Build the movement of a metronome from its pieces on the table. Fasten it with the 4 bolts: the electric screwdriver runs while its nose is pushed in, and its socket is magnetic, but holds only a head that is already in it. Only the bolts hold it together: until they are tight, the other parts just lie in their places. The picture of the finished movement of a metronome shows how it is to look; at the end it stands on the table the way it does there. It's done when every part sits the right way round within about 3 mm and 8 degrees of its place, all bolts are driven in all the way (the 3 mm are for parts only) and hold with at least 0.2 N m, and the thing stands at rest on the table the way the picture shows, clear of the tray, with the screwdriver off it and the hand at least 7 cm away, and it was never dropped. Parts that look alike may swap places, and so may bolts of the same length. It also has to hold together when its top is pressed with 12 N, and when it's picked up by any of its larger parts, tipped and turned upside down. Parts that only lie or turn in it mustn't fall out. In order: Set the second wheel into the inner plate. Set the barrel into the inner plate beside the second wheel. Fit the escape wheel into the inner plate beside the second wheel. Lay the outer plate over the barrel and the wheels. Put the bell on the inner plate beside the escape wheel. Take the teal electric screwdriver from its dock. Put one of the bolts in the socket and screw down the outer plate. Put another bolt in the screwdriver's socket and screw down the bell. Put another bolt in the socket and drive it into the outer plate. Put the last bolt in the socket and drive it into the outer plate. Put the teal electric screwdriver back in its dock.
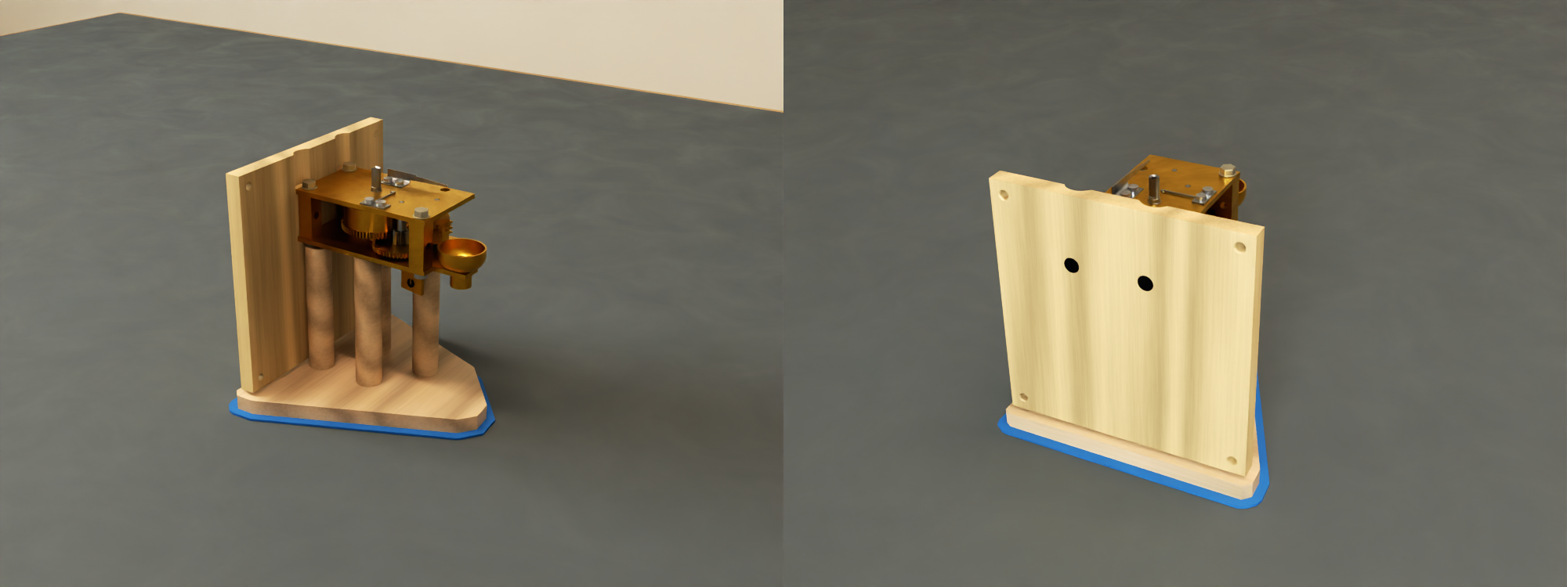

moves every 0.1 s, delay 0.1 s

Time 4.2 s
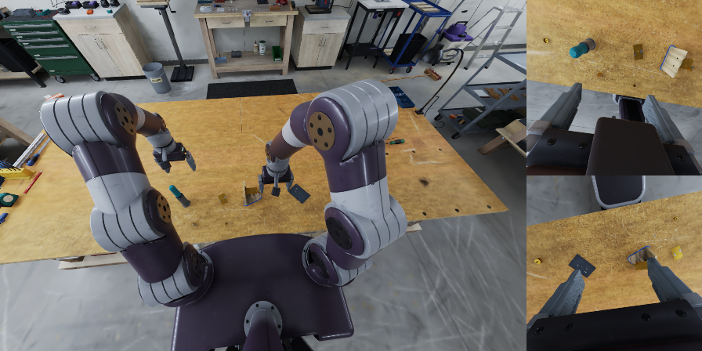C557 R511657333500600500400500490094e528543296 L415653354500600500600500509094e433550304

R501499499 L501499499
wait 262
B499499500
B495494499
B490487499
B490486499
B494492500
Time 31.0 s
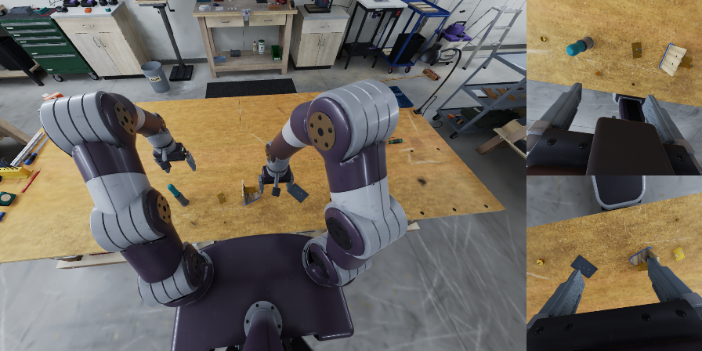C557 R512657332501600500400501490094e529543296 L416653354501600499600499509094e433550303

hold
hold
hold
hold
hold
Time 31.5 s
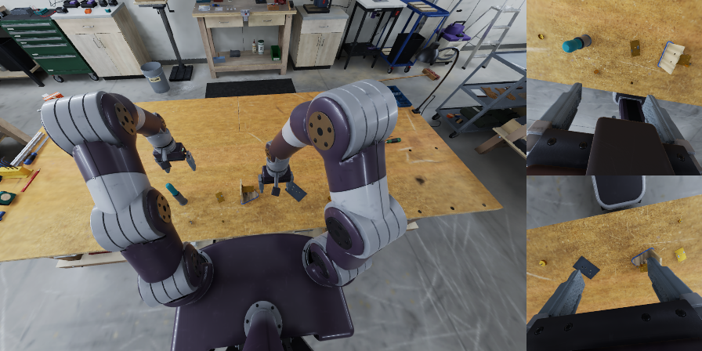C557 R512657332501600500400501491094e529543296 L416653354501600499600500509094e434550303

hold
hold
hold
R499500500
hold
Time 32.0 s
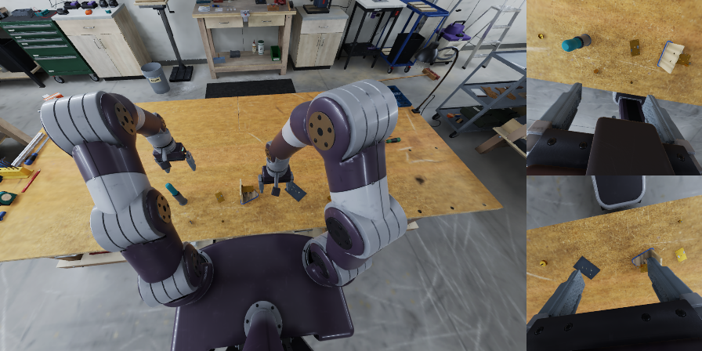C557 R511657333500600500400500490094e528543296 L415652354500600500600500509094e433550304

hold
R502500498 L501499498
R502505499e500506500 L501505498e500506500
R501514499e500515500 L501514499e500515500
R500522499e500523500 L501522499e500524500
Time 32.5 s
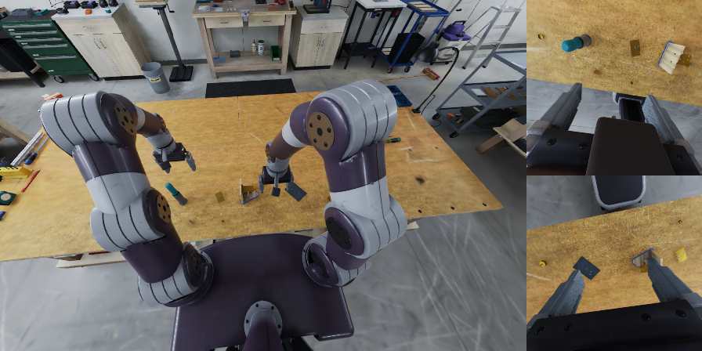C557 R511657333500600500400500491094e528542297 L415653354500600500600500509094e432550304

R500526499e500527499 L501525500e500528500
R501526499e501528499 L501526499e500528500
R501524499e501526499 L501524499e500526500
R501519499e500520500 L500519499e500520500
R501511499 L500511499
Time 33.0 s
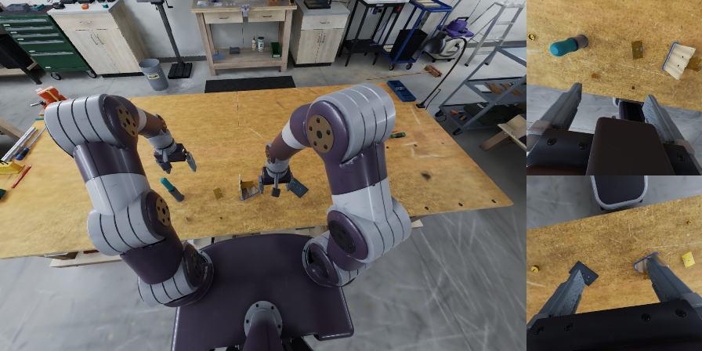C557 R511658333500600500400500491094e528543296 L415654354500600499600500509094e433550304

hold
R500500499
hold
hold
L501499499
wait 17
L500501498500500500460
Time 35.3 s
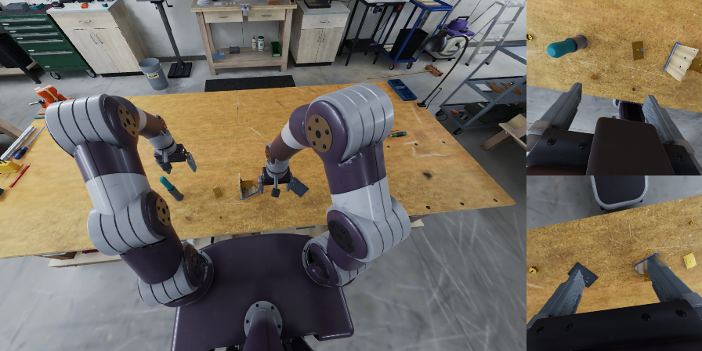C557 R511659332500600500400500490094e528544297 L415654354500600500600500509094e433552304

L499504496500499500460
L496511493500497500460
L494521489500495500478
L492531486500494500500
L491539483500492500500
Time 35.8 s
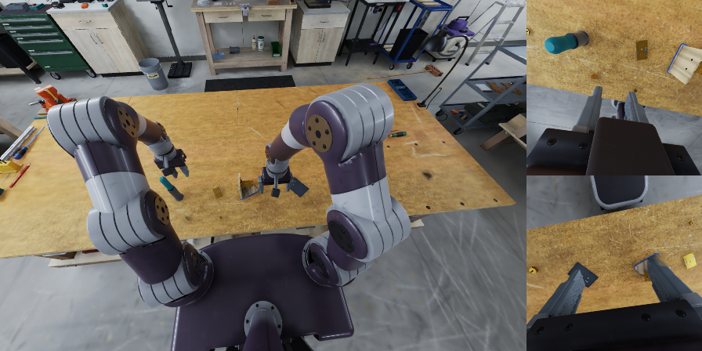C557 R511659332500600500400500490094e528544297 L413661351501600499599499514037e431553305

L491543480501491501500
L491544479501490501500
L490544479501490501500
L488544480500490500500
L486544481500489500500
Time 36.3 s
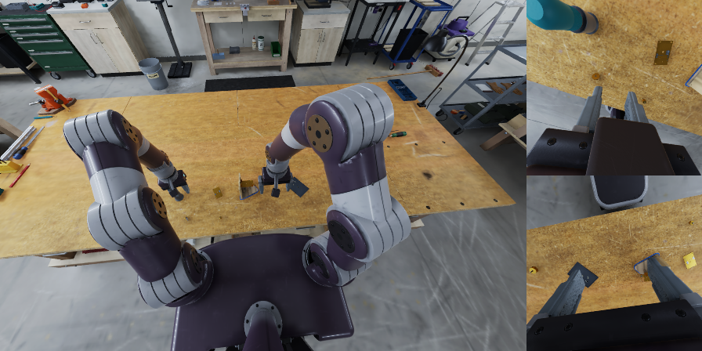C557 R511659332500600500400500490094e528544297 L408684342500600500595500530037e423564311

L486545480500489501500
L488545480501490501500
L490543482501491501500
L492538485501492501500
L493530488500493501500
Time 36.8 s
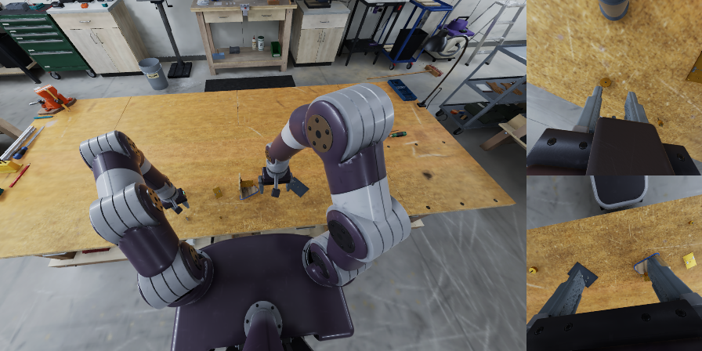C557 R511659332500600500400500490094e528544297 L401707333501600500589500546037e413581315

L496521492500495501500
L498511496
L499505498
L500501499
hold
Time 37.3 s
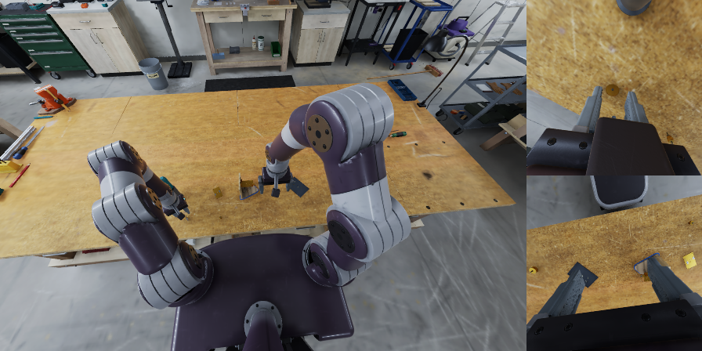C557 R511659332500600500400500490094e528544297 L399716330500600499586500552037e409590316

hold
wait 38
L500501499
L499503500500498500500
L499507500
L499511501501498500500
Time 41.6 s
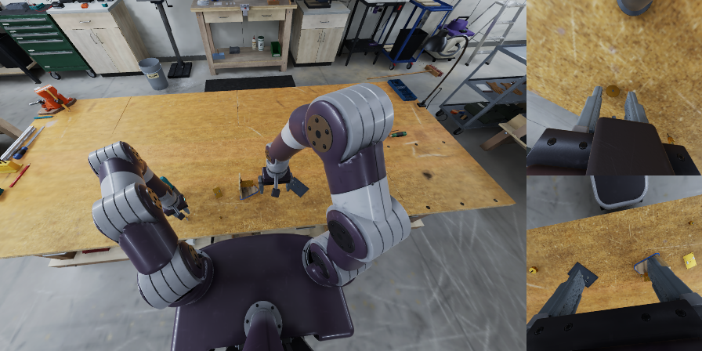C557 R511659332500600500400500490094e528544297 L399717330500600499585500552037e408591316

L500511500
L500509500
L500508499
L501509499
L501508499
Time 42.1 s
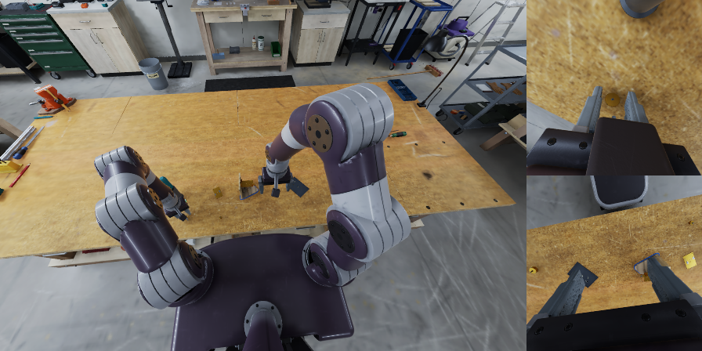C557 R511659332500600500400500490094e528544297 L398722330500600500584500554037e407597317

L501504499
hold
hold
L501499499500500500496
hold
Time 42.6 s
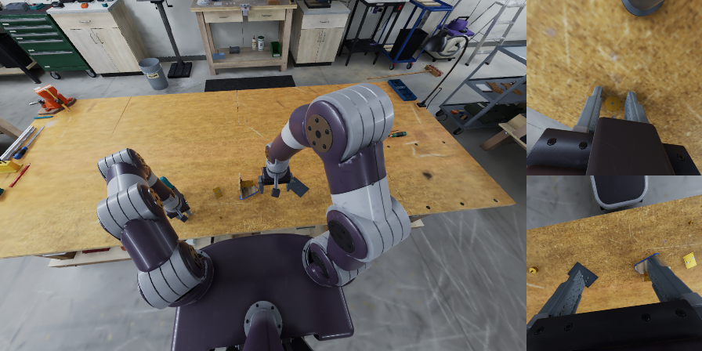C557 R511659332500600500400500490094e528544297 L398725330500600500584500554037e407599318

L501499500500500500496
hold
L501499499500500500496
hold
L501499499500499500496
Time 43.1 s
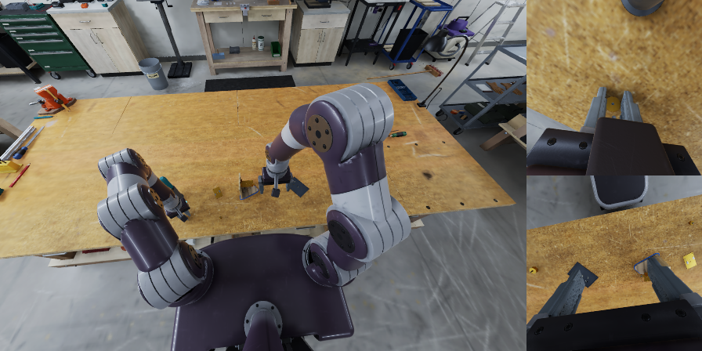C557 R511659332500600500400500490094e528544297 L399725330500600500584500554025e407599318

hold
L501499500500500500496
hold
L501499499500500500505
L500497499
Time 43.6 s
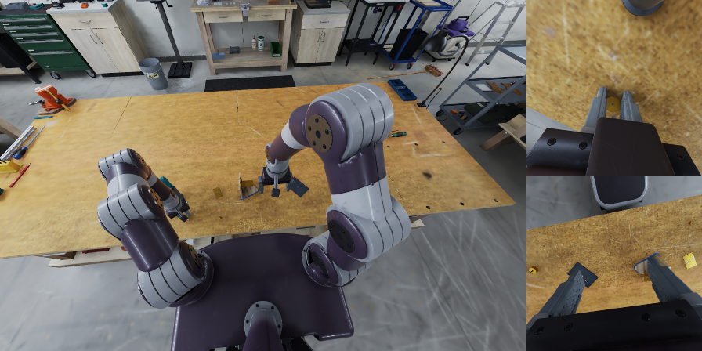C557 R511659332500600500400500490094e528544297 L399725330500600500584500554024e407599318

L501495499
L501492498
L500489498
L499486498
L500485498
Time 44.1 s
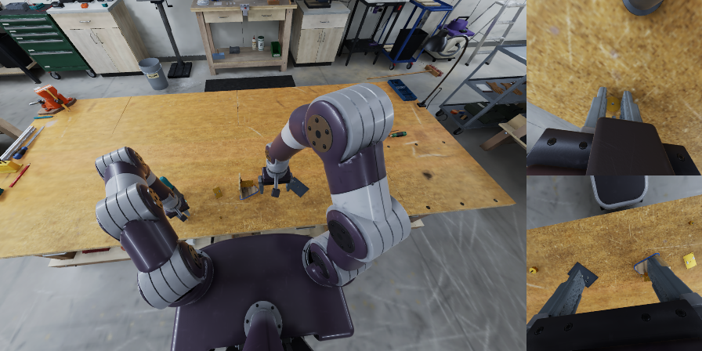C557 R511659332500600500400500490094e528544297 L398722330500600500584500554024e407596317

L500489499
hold
hold
L501499499
hold
hold
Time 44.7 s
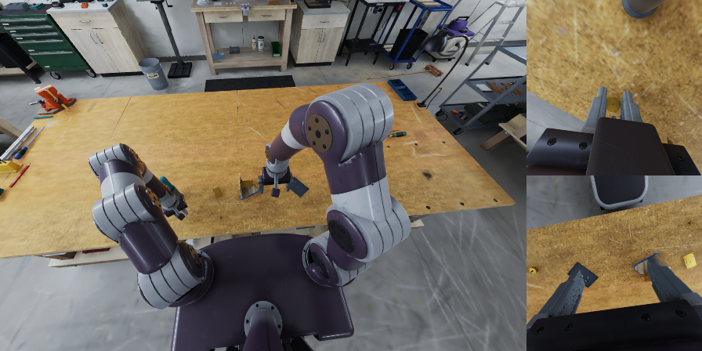C557 R511659332500600500400500491094e528544297 L398718330500600500584500554024e407593316

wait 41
R501500499501500500460
R501500501503499501460 L503497501502500501500
R500500503506497503460 L506494503504499503500
R498501507511494505460 L512490505508497505500
R496501511516492507461 L518486509512496507500
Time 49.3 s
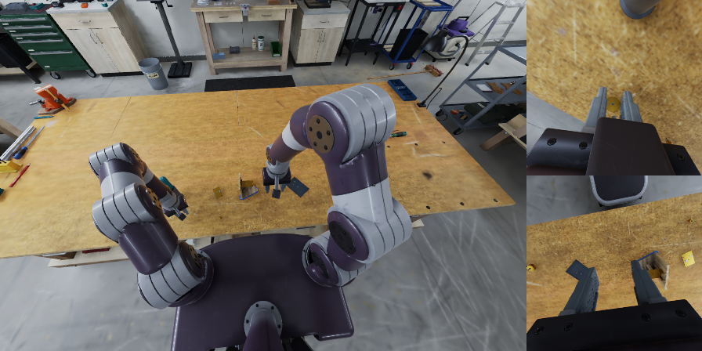C557 R511659333499600504401499489050e529544296 L399717330499600502584500555024e409591316

R492501520522490509500 L525483513518494508500
R486500527526489510500e504510491 L531480518523494508500
R482500535528489509500 L532478527527494506500
R480499541529489507500 L530477536528495503500
R481498543529490506500 L528477545529496500500
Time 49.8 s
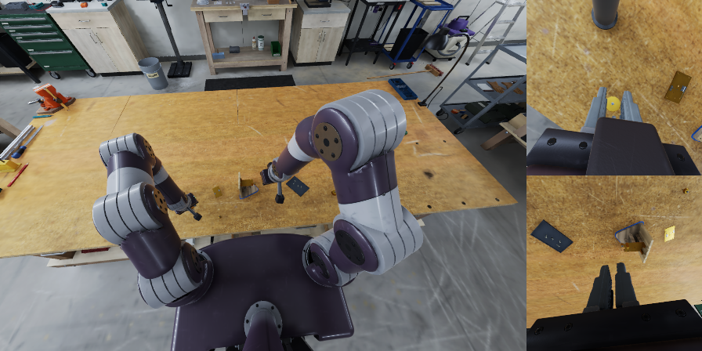C557 R505658345481590539405493470011e530544293 L411706339484593534578491562024e422583317

R482500540530490505500e490526522 L529480549530497498500
R484498535530491505500 L533479549530498495500e526516512
R487497529528491505500 L538476546530499492500
R490497521523491505500 L543473540528501488500
R493499512516489505500 L546474532525504483500
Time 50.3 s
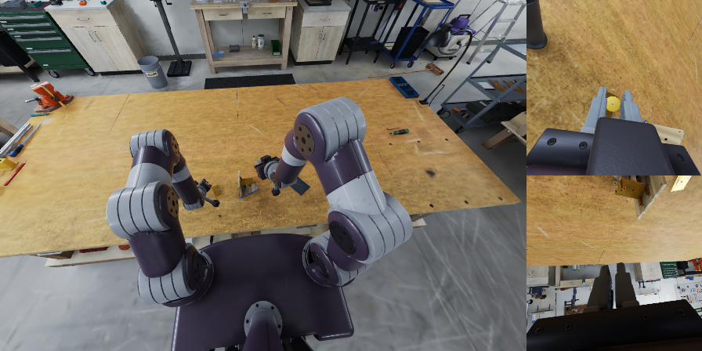C557 R496654365465559573412505453011e526554303 L428691362485566574573457554024e436584321

R496501500506486506500 L548479519517507477500
R499503490499483507500 L551482507508509472500
R503504481494482508500 L554483494498512467500
R506504474492480509500 L555483482490515464500
R509503468492480510500 L550482472484516464500
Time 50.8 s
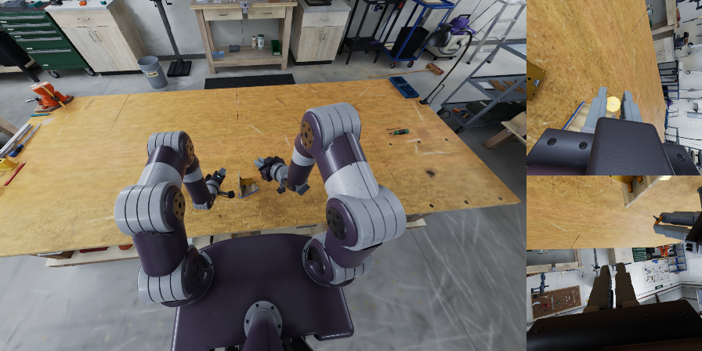C557 R494655364441547566426501433011e532561312 L453681370516547586549420535024e443585321

R510502466493480511500 L544482467481516465500
R509502467494480512500 L542481467478516465500e484484501
R506502473495481512500e527518516 L539480471477516467500
R500504483496484511500 L534482480478514473500
R493506491497488509500 L528486487480512479500
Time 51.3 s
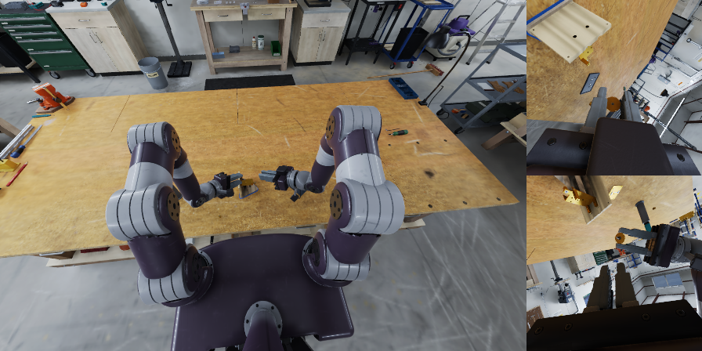C557 R498658349415538537454481413011e547568319 L476673355565547559508418556024e437577320

R489504498498493506500 L520489493486509485500
R487505501499496503500 L512494496490506491500
R490503502 L505497499495503496500
R494501501
R497500499
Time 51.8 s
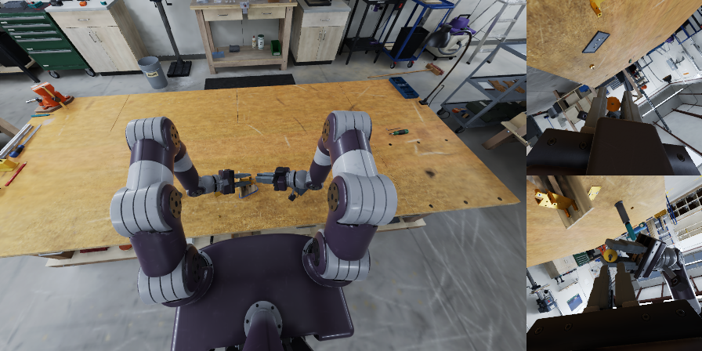C557 R493660348408531524467474409011e547574324 L485668352582542538500433574024e438575321

R499500499
hold
hold
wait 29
R500501500
R499504501
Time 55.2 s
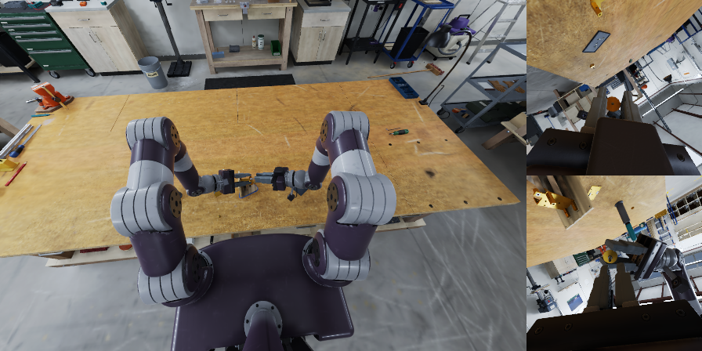C557 R492660348408531525467474409011e546574324 L485668352582542538500433574024e438575321

R498505502
R497505502500501500500
R495504502
R492503501
R492502501
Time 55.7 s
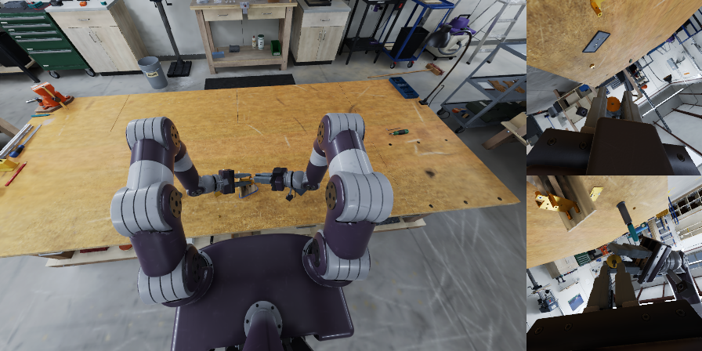C557 R491663349408531525467474409011e545577326 L485668352582542538500433574024e438575321

R493501501
R496500500
R498500500
hold
hold
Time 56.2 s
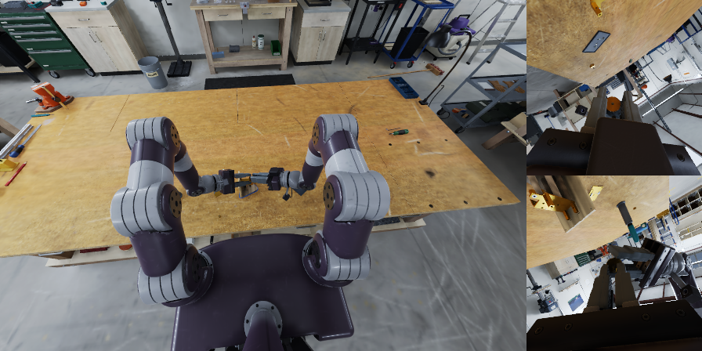C557 R488664350408531525466474409011e542578326 L485668352582542538500433574024e438575321

R500499499500500500497
hold
R500499499500500500497
hold
hold
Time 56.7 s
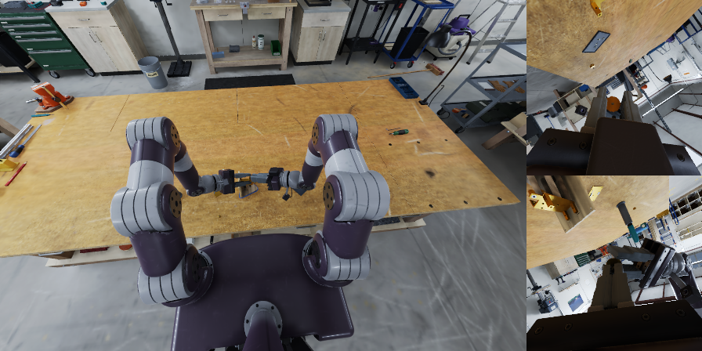C557 R488664350408531525467474409004e542578326 L485668352582542538500433574024e438575321

hold
hold
R500499499500500500504
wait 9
L500499499500500500514
L500499499500500500512
hold
hold
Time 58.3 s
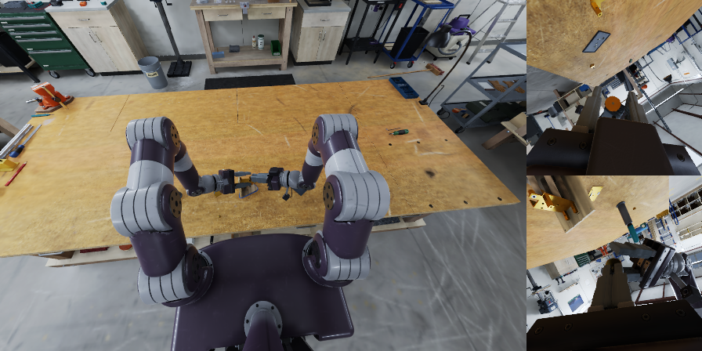C557 R488664350408531525467474409004e542578326 L485668352582542538500433574036e438575321

R501499499 L499499498
R502499499 L496497497
R504498499 L493495496501500499500
R506496497 L489494494
R508495497 L487493492
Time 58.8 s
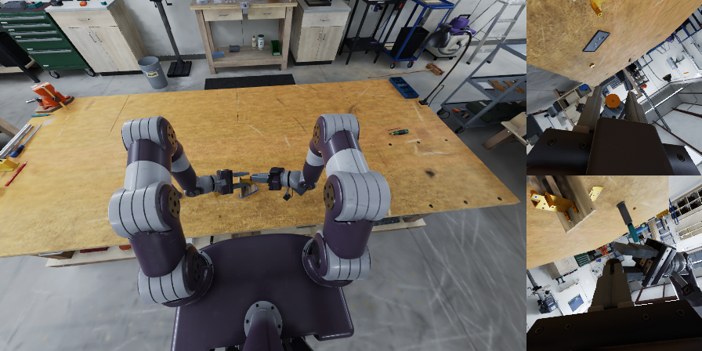C557 R489663350408531525467474409004e543577326 L483666351583541539499432574036e436574320

R508496497 L486493492
R507497498 L489494493
R504499499 L495496496
hold
hold
